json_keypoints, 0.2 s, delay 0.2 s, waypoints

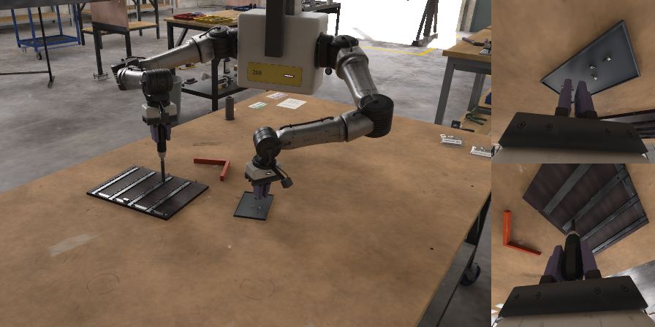R 527 -227 173, 2 1 -100, 76 -64 1, 27. L 519 104 39, -8 -10 -99, 75 -66 0, 10. Base. Camera 1660 472 705, -85 -31 -43, -35 94 2
{"right": {"points": [523.9, -228.8, 293.1, 508.7, -212.2, 172.9, 544.6, -242.5, 173.3]}, "left": {"points": [528.8, 116.1, 158.2, 530.1, 94.5, 39.2, 507.7, 114.0, 39.2]}, "base": [0.0, 0.0, 0.000]}

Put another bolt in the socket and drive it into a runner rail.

{"right": {"points": [523.3, -229.9, 290.4, 519.2, -221.2, 170.4, 534.5, -234.1, 170.6]}, "left": {"points": [529.8, 116.0, 158.8, 530.4, 93.5, 39.9, 507.8, 113.1, 39.9]}, "base": [0.2, 0.0, -0.001]}
